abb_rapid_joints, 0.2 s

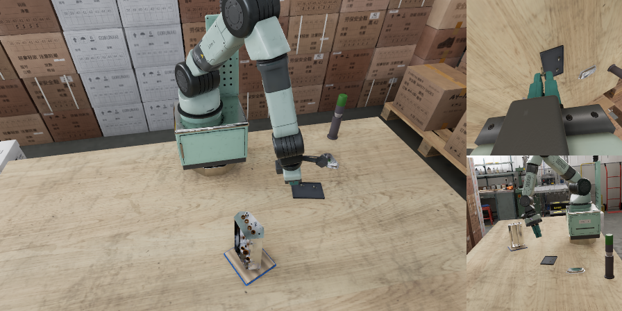R joints -26 41 4 121 40 31 95, 293 234 134, -27 28 -92, -93 18 33, 8. Camera 904 -67 800, -75 13 -65, 18 98 -1
MoveAbsJ [-26.3,40.6,4.0,120.6,40.4,31.3,95.5], vmax, fine, tool0;
g_MoveTo 8.3;

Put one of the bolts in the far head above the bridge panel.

MoveAbsJ [-14.0,39.9,9.7,121.7,45.1,35.0,84.2], vmax, fine, tool0;
g_MoveTo 0.0;
